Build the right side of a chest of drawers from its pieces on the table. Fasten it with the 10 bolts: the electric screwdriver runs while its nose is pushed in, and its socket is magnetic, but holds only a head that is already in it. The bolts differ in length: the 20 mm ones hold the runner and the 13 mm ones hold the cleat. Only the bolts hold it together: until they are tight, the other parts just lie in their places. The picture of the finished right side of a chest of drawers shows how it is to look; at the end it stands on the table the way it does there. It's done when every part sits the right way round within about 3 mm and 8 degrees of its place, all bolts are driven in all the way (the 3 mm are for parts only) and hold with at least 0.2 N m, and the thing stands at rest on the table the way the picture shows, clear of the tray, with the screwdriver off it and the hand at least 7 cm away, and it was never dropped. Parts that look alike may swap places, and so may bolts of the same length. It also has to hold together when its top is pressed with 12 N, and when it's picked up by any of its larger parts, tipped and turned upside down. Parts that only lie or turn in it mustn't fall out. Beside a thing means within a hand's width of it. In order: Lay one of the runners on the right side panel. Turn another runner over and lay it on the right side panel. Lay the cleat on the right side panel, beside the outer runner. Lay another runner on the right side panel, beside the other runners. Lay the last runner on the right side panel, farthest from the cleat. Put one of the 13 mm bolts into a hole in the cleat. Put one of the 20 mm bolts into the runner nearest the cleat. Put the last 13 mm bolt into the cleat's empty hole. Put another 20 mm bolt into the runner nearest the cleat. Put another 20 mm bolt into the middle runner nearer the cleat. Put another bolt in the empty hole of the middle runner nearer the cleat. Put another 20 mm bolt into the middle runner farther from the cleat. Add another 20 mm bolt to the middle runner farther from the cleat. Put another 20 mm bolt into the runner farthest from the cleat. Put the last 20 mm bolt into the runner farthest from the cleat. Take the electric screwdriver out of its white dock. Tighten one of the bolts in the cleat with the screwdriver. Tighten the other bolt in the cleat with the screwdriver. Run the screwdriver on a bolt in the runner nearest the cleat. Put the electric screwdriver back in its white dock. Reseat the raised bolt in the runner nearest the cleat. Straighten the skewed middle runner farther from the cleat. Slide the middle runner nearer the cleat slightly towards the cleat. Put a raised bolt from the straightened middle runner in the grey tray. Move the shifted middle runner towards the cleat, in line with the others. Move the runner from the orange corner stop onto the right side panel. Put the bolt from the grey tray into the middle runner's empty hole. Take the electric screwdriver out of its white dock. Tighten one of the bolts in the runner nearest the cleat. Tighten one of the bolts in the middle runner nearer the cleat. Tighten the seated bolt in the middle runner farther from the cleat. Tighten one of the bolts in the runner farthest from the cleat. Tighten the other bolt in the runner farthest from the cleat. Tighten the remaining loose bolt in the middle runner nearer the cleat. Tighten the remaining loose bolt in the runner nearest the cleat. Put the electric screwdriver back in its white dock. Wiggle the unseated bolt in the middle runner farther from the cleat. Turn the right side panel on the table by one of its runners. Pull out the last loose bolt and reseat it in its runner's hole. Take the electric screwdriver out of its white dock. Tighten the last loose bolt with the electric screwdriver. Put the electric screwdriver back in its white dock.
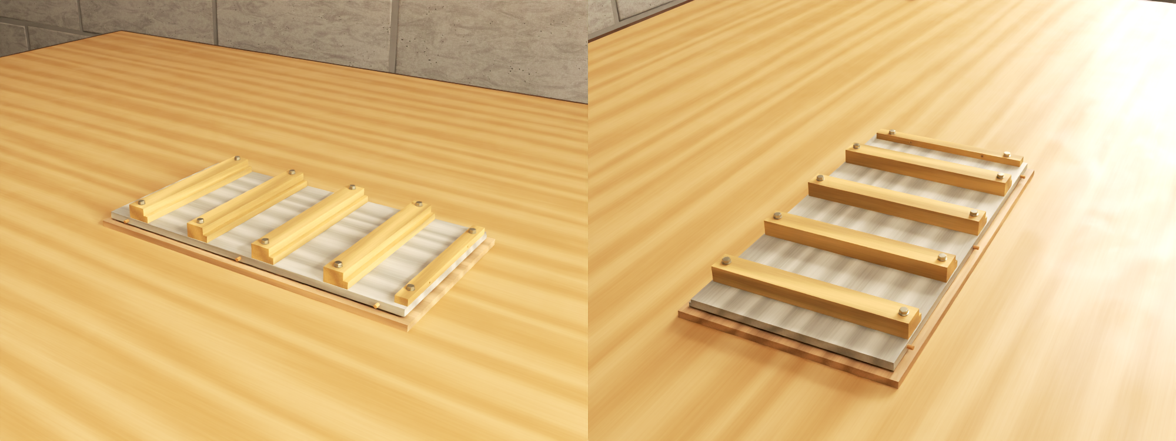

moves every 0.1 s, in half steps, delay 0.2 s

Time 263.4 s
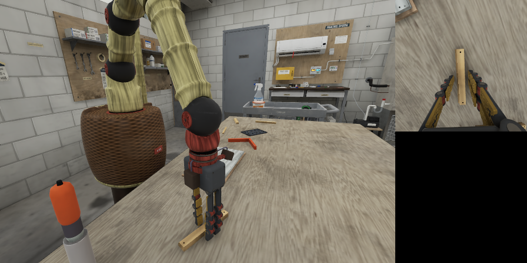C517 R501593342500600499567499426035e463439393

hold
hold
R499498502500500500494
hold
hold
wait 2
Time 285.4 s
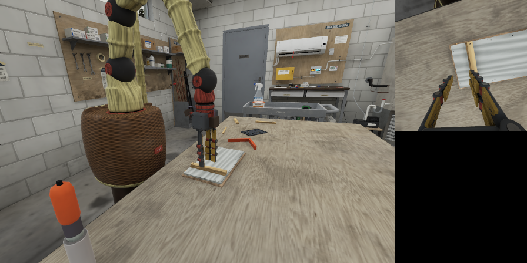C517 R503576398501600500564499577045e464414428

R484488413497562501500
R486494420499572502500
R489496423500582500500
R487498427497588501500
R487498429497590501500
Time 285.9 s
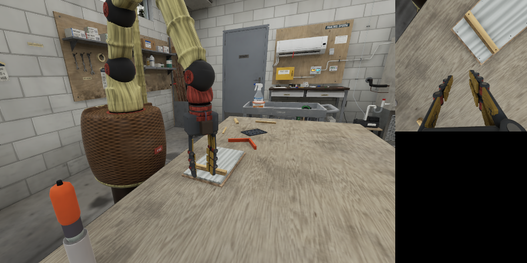C517 R500573374501600500595499531045e459416416

R487498429497590501500
R486498430498592499500
R486498430498592499500
R486496430498592499500
R488494431497590501500
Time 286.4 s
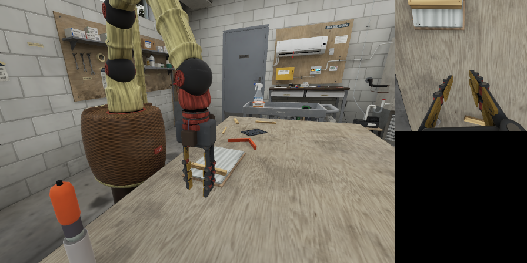C517 R497573354501600500586499449045e457421406

R488494431499590502500
R488496429498592499500
R487498429498592499500
R485500428497588501500
R486500424497582501500
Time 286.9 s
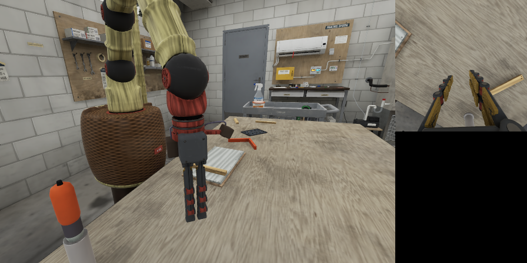C517 R494573334500600500518500402045e454427397

R488500418498572499500
R489502412498564499500
R489506406498552499500
R488510403498544499500
R487510411498536499500
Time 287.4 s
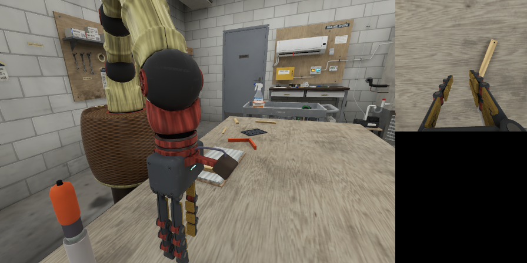C517 R490575309499600501449500414045e452440383

R485508426497530501500
R490504449497522501500
R493500467498514499500
R496498488
hold
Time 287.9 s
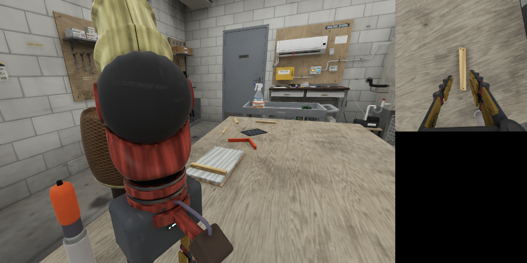C517 R487578291499600501429500429045e451452374

R499496504497500501500
R499496502
hold
hold
hold
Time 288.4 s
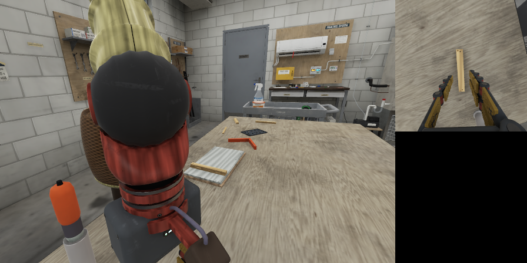C517 R487578290499600500428499430045e450453373

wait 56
R499496504500500500497
R499500504500500500507
R499508504500500500505
R500520504
R500530504
R500538504
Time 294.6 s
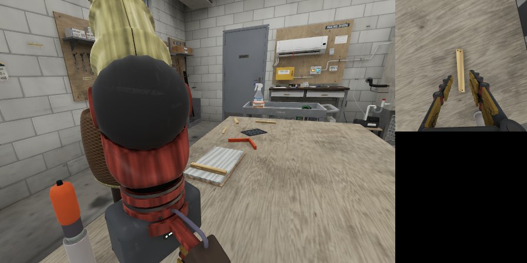C517 R487579290499600500428499430045e451454373

R499540502498498499500
R499534502
R499524502
R501514503
R501504503
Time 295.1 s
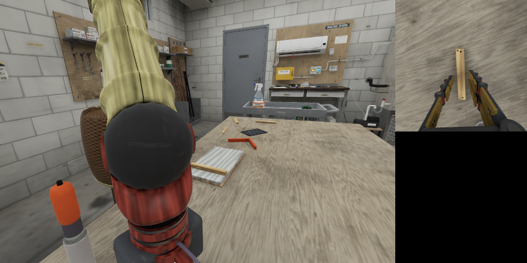C517 R487589290499600500429499430040e452461371

R499500504
R499498504
hold
R499496502500500500480
hold
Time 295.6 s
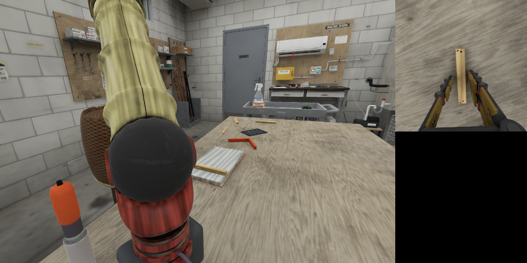C517 R488592290499600500429499430040e452463371

hold
hold
hold
hold
hold
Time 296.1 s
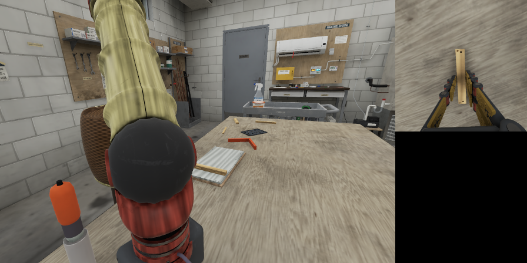C517 R488592290499600500429499430022e452463371

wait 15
R499488504
R499480504
R500470511
R503464520500498500500
R509458538500494500500
R515456557500492500500
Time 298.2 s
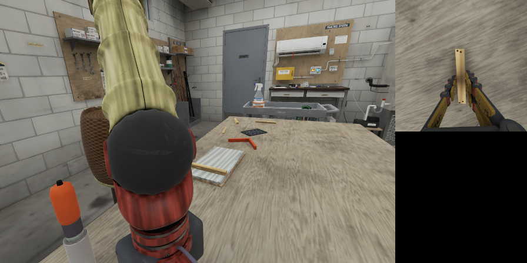C517 R488589291499600500429499430022e452460371

R520458576500490500500
R525462591500486500500
R528466596502484501500
R528468596502484501500
R528468596503486499500
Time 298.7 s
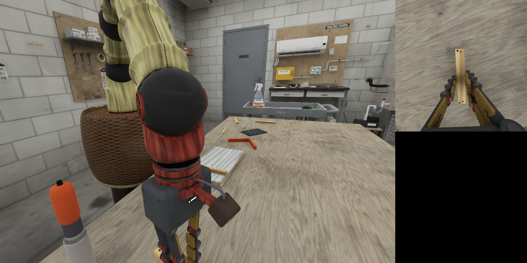C517 R492579307499600499435499424022e454444381

R527468598503486499500
R526470600502484501500
R526474600502480501500
R526478600502474501500
R527482598502468501500
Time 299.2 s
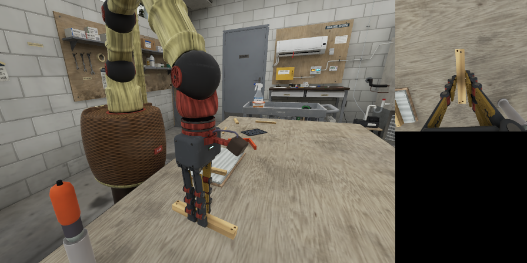C517 R500572333499600499446499416022e457429396

R528490601502460501500
R527494602503454499500e524476543
R525496604503452499500
R525494597501452498500
R526496600502452501500
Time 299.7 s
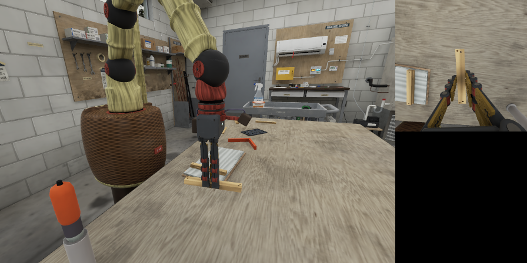C517 R507569359499600499476499403022e461420410

R531492599502450501500
R532494602502450501500
R527498602503452499500
R525498604503452499500
R525496602501450498500
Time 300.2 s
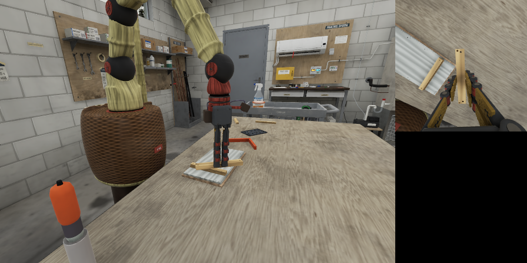C517 R516569389499600499526499403022e466414427

R528496601501450498500
R529498599502452501500
R529498597502452501500
R529498597503450499500
R529498599503450499500
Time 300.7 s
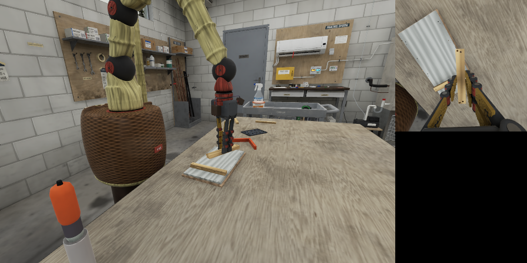C517 R523569416499600498565499424022e471412441

R526496600503452499500
R526494600503454499500
R526494600503458499500
R527492598503464499500
R529492597502472501500
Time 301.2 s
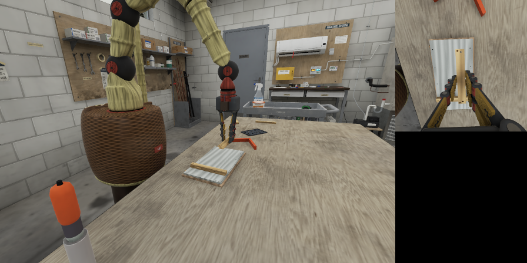C517 R531569443500600498592499460022e474411456

R531490598502478501500
R531488599503482499500
R528488601503484499500
R525488602503486499500
R525490602503486499500
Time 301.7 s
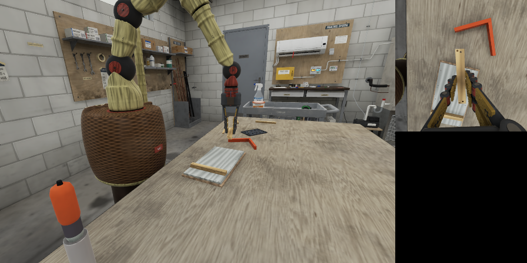C517 R538567467500600498598499481022e477412467

R526492600503486499500
R523496590503486499500
R520496576502488501500
R517494556503492499500
R512494535503496499500
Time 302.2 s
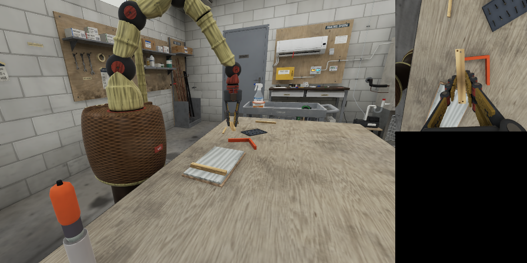C517 R544566493501600498600499495022e479415481

R504496517
hold
hold
hold
hold
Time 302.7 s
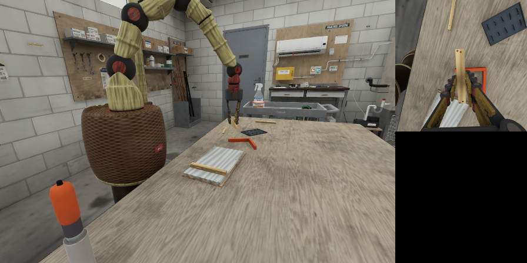C517 R547566502501600499600499499022e481417485

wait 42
R498496495498498499500
R501500487491498501500
R504504478482500502500
R512506464470500499500
R515510450458500499500
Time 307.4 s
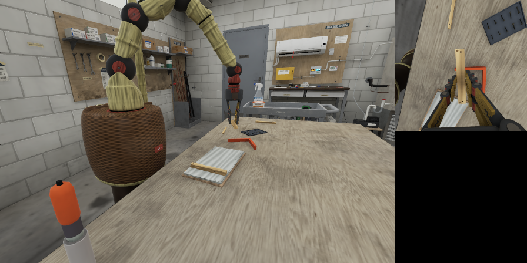C517 R547566501500600497600500499022e481417485

R516516440449500500500
R517522438446500501500
R518530447451498499500
R512536462460498498500
R505540481473500498500
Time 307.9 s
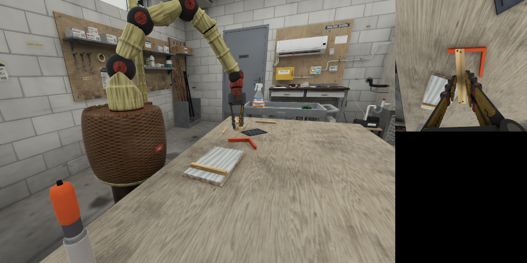C517 R552571488499592461600501499022e488427493

R503534497485500499500
R500518511
R498502516
R496488522
R497480529
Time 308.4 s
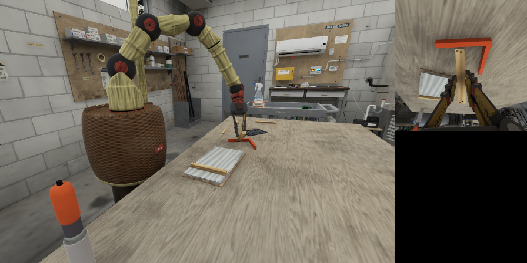C517 R555580484499582442600500499022e494440500

R500472539
R498472544
R497478552503500499500
R498488555509500499500
R498496555519500501500
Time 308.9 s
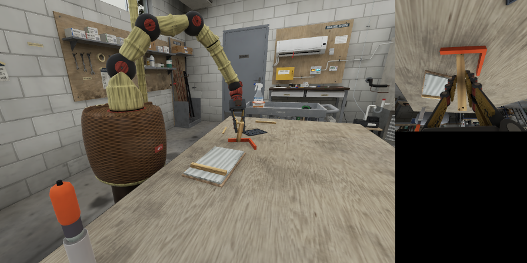C517 R554575495500582442600500499022e492438506

R497506552530500501500
R497516548543500499500
R495528541549500500500
R498534533549500500500
R498534527548500499500
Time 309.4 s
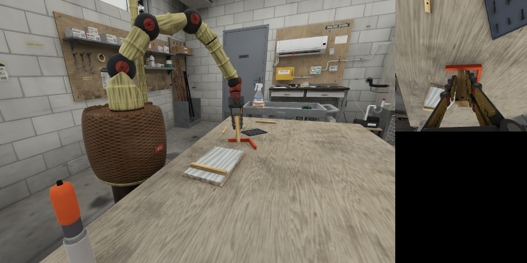C517 R554577508500592460600500500022e490435504

R499532519539500500500
R498528512526500499500
R497520507518500498500
R497514503
R496506499506502500500
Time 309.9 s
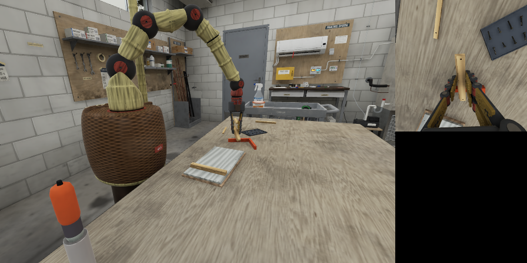C517 R555587515501600496600499500022e493435496

R496504499
R498500499
hold
hold
hold
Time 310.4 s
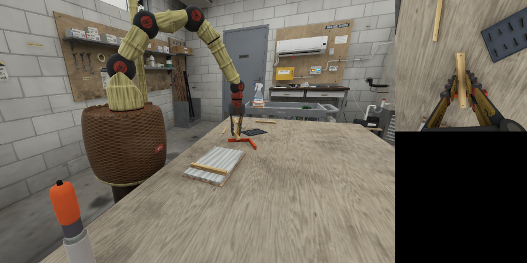C517 R555589516501600499600499499022e493436495

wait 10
R498490499
R497480497
R495470492500498500500
R488462481500496500500
R480458462500494500500
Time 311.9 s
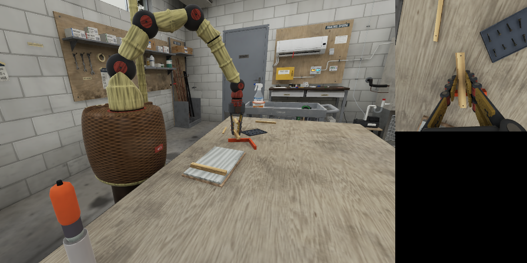C517 R555586515501600499600499499022e493435494

R472458444500490500500
R464462426500486500500
R458468413500480500500
R457476406499474502500
R455482406499466502500
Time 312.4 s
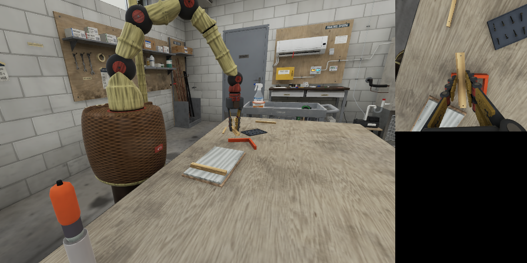C517 R548577502501600500600499509022e487425487

R453490405497458501500
R453494403498452499500
R455496404498448499500
R456496402497448501500
R456494402497448501500
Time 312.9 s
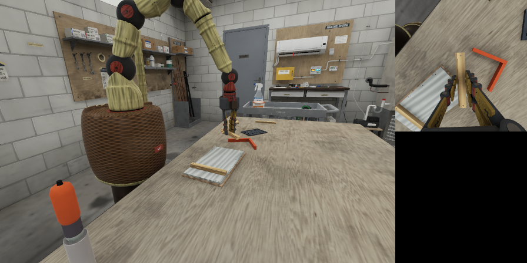C517 R536574476502600501590498544022e480417473

R453494403499450502500
R453500403497456501500
R453508403498462499500
R453514403498470499500
R457516406497478501500
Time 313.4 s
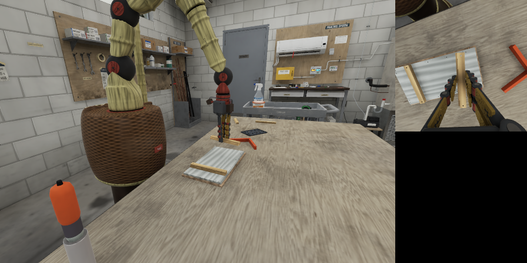C517 R525574450501600501562499578022e475413458

R460522420497486501500
R469528437497490501500
R481530461497494501500
R491528479498496499500
R496522494
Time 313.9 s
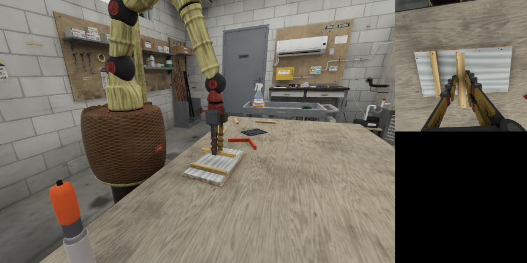C517 R515581429501600501549499587022e473416445

R496512499
R497504501
hold
hold
hold
